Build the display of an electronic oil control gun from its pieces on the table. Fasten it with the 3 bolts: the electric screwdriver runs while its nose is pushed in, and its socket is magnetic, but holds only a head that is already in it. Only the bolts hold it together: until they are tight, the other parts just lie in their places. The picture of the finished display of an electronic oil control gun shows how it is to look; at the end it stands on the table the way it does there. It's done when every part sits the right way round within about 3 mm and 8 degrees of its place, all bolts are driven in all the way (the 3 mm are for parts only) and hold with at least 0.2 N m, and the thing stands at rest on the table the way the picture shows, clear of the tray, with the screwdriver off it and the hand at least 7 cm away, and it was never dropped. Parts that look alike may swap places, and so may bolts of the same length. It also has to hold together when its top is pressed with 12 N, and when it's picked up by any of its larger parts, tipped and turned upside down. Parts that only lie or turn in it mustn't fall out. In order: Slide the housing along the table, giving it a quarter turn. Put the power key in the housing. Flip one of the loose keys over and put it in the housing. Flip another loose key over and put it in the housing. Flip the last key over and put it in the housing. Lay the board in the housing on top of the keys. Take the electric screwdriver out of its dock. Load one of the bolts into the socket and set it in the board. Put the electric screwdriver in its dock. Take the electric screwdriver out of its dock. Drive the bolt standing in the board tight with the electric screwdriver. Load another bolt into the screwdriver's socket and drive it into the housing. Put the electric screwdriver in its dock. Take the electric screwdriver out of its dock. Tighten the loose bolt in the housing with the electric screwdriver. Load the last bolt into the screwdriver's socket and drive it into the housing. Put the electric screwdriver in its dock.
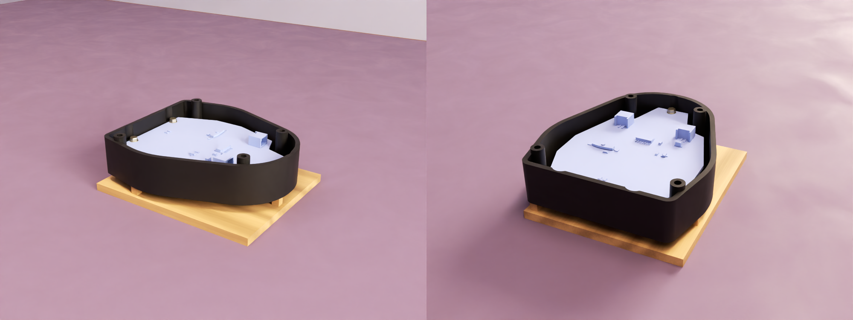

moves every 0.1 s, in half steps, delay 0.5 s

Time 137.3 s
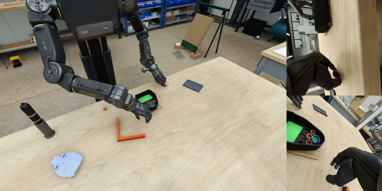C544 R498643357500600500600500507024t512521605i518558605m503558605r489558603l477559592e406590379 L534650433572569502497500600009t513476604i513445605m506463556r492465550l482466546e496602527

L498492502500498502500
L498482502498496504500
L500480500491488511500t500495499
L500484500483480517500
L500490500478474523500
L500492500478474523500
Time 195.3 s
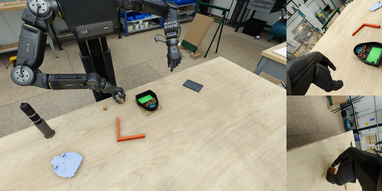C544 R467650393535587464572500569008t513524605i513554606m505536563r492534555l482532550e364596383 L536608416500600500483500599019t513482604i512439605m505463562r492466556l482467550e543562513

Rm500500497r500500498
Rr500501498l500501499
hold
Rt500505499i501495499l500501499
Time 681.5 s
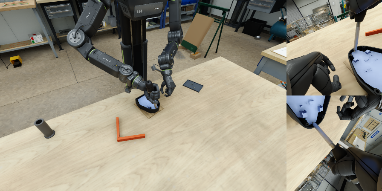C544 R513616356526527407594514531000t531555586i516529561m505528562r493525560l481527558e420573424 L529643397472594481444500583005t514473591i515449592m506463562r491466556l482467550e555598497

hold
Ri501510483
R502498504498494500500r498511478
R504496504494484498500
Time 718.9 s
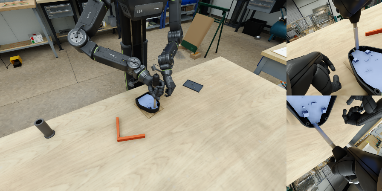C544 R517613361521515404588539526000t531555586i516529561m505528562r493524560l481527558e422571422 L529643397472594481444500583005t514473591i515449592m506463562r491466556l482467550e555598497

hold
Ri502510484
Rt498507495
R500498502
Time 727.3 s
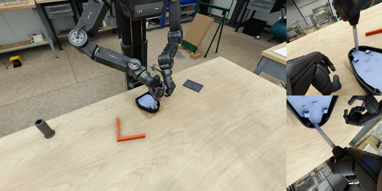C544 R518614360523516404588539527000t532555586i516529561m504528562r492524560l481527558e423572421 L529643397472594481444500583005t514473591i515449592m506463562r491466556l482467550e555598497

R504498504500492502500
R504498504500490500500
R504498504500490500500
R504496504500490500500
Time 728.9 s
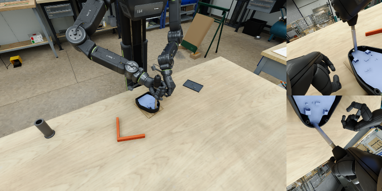C544 R521614361541516410581539544000t532555586i516529561m505528562r493524560l481527558e422567418 L529643397472594481444500583005t514473591i515449592m506463562r491466556l482467550e555598497

hold
hold
hold
hold
Rm500507481
Rt496508496
hold
hold
hold
hold
hold
hold
Rt497508494m501507480
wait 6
Rm500507481
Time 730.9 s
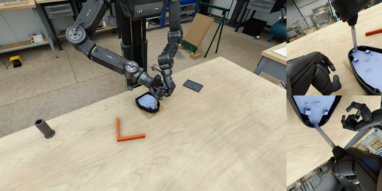C544 R521614361541516410581539544000t531555585i516529561m505528562r493524560l481527558e422567418 L529643397472594481444500583005t514473591i515449592m506463562r491466556l482467550e555598497

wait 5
Rt498507496
hold
Rm499507481
Rt496507496
hold
Rt497507496
hold
hold
Ri502510484m500507481
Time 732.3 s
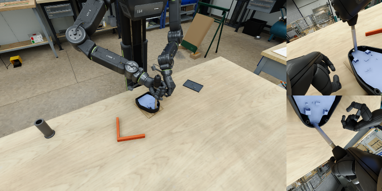C544 R521614361541516410581539544000t532555585i516529561m504528562r493524560l481527558e422567418 L529643397472594481444500583005t514473591i515449592m506463562r491466556l482467550e555598497

hold
hold
Ri501510484
Rt496507496
hold
hold
Rt498507496
hold
Rm501507480
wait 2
Rt497507495
hold
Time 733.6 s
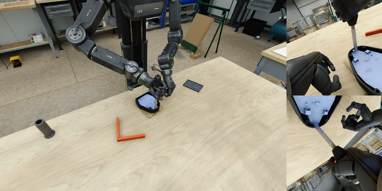C544 R521614361541516410581539544000t532555586i517529561m505528562r493524560l481527558e422567418 L529643397472594481444500583005t514473591i515449592m506463562r491466556l482467550e555598497

Rm500507481
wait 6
Rm499507481
hold
hold
hold
Ri500510484
hold
hold
hold
Rt497507497m500507481
Ri501510484
R500496504
R500492504
R498490504498502500500
R498488504500506500500
R498492504500512500500t496508495
R500494506500520500500m501507480
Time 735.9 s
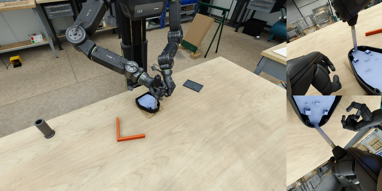C544 R521614362541516410581539544000t532554586i516529561m504528562r493524560l481527558e422567418 L529643397472594481444500583005t514473591i515449592m506463562r491466556l482467550e555598497

R502496506500524500500
R502496506500524500500
R502498506500520500500
R500500504500516500500
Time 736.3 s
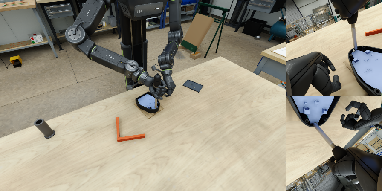C544 R521612361538516409582539541000t532554586i516529561m504528562r493524560l481527558e422567419 L529643397472594481444500583005t514473591i515449592m506463562r491466556l482467550e555598497

R500500504t497508495
Re504496494
Rm500507481
hold
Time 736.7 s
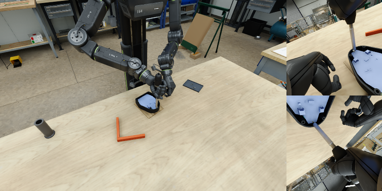C544 R520612362525515405587539529000t531555586i516529561m505528562r493524560l481527557e423571421 L529643397472594481444500583005t514473591i515449592m506463562r491466556l482467550e555598497

R500498504502500502500
hold
hold
hold
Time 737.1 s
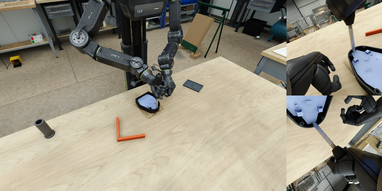C544 R520613362522515404588539526000t531555586i516529561m505528562r493524560l481527557e424572421 L529643397472594481444500583005t514473591i515449592m506463562r491466556l482467550e555598497

Rt497508494
hold
Rm499507481
hold
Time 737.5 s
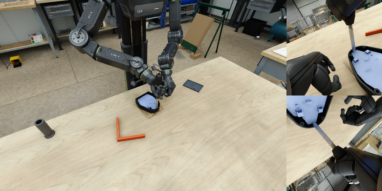C544 R520613362521516404588539526000t531555585i516529561m505528562r493524560l481527557e424571420 L529643397472594481444500583005t514473591i515449592m506463562r491466556l482467550e555598497

hold
hold
Rt498507496
hold
Rm500507481
hold
Rt497507496i502510484
hold
hold
hold
hold
hold
Ri501510484
Rm500507481
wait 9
Rm501507481
hold
hold
Ri500510484
hold
hold
Rm500507480
hold
hold
Rt496506496
hold
hold
Ri501510484m500507481
hold
hold
Rt497507497
hold
hold
hold
Rm499507481
hold
Rt497508495
hold
hold
hold
Ri502510484m500507481
Rt498508495
hold
hold
Rt496508495
hold
hold
hold
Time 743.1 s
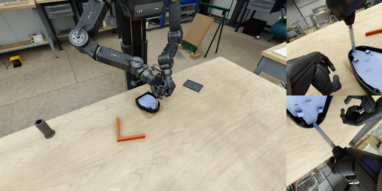C544 R520613362521516404588539526000t531555586i517529561m505528562r493524560l481527557e424571420 L529643397472594481444500583005t514473591i515449592m506463562r491466556l482467550e555598497

Ri501510485m500507481
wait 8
Rm501507480
R502498502
R502500502t497508495
R502500502
R502500502i500510484
R502500500
Rm500507481
hold
R502498502500500498500t498507495
Ri501510484
hold
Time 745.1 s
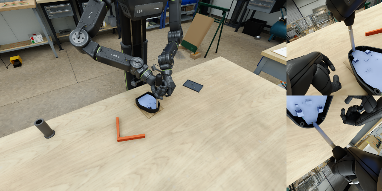C544 R520613362521516404588539526000t531555586i516529561m505528562r493524560l481527557e425571420 L529643397472594481444500583005t514473591i515449592m506463562r491466556l482467550e555598497

Rt498507495
hold
Rm500507481
R502498504500496500500
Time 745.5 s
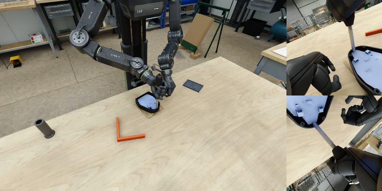C544 R520613362522516404588539526000t532555585i516529561m505528562r493524560l481527558e425572420 L529643397472594481444500583005t514473591i515449592m506463562r491466556l482467550e555598497

R506498504500488500500
R508498505500480500500t497506497
R510498507500474498500m499507481
R510498507500472498500
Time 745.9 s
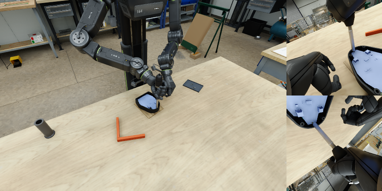C544 R520613362522516404588539526000t532555584i516529561m505528562r493524560l481527558e425572420 L529643397472594481444500583005t514473591i515449592m506463562r491466556l482467550e555598497

R510498507500474500500
R506498506500482500500
R502498504500498500500
R496498500500514498500
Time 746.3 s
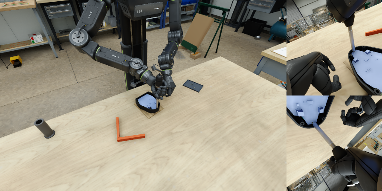C544 R521614362528516405586539532000t532555584i516529561m505528562r493524560l481527558e424570419 L529643397472594481444500583005t514473591i515449592m506463562r491466556l482467550e555598497

R492498497500528498500m500507481
R488498497500536500500
R488498497500542500500
R488496497500542500500
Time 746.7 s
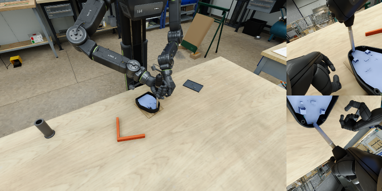C544 R523614363542516411580539545000t532555585i516529561m504528562r493524560l481527557e423567418 L529643397472594481444500583005t514473591i515449592m506463562r491466556l482467550e555598497

R488498499498540500500
R490498499498536500500
R492498501498530500500t497507496m501507481
hold
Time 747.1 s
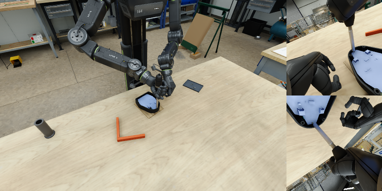C544 R521614362527516405587539532000t532555585i516529561m504528562r493524560l481527557e424571420 L529643397472594481444500583005t514473591i515449592m506463562r491466556l482467550e555598497

R502496504500502500500
R506498504500488500500
R508498505498476498500t496507496
R508498505498472498500
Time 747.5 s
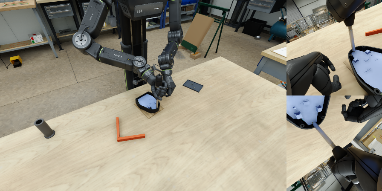C544 R518614361507516402591539513000t532555585i516529561m504528561r493524560l481527557e427575422 L529642397472594481444500583005t514473591i515449592m506463562r491466556l482467550e555598497

R510498505500472498500
R510498503500478500500
hold
R504498502500494500500
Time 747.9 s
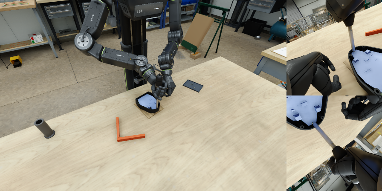C544 R518614361505516401591540511000t532555585i516529561m505528561r493524559l481527557e427575422 L529643397472594481444500583005t514473591i515449592m506463562r491466556l482467550e555598497

Ri502510484
Rm500507481
Rt497507496
Ri501510484e501524518
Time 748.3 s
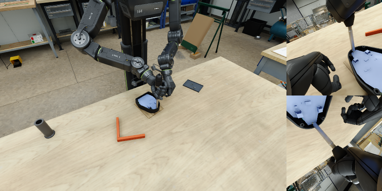C544 R520613362520516403589539525000t531555585i516529561m505528561r493524559l481527557e425572421 L529642397472594481444500583005t514473591i515449592m506463562r491466556l482467550e555598497

Rt496507496
hold
hold
Rt497507496
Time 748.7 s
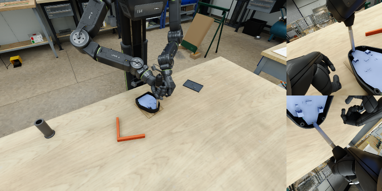C544 R521614362522516404588539527000t531555585i517529561m505528561r493524559l481527557e425572421 L529643397472594481444500583005t514473591i515449592m506463562r491466556l482467550e555598497

hold
Rt498507496
hold
hold
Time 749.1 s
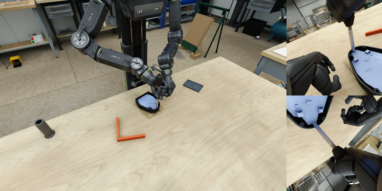C544 R521614362522516404588539527000t531555586i516529561m505528561r493524559l481527557e425575423 L529642397472594481444500583005t514473591i515449592m506463562r491466556l482467550e555598497

hold
hold
hold
hold
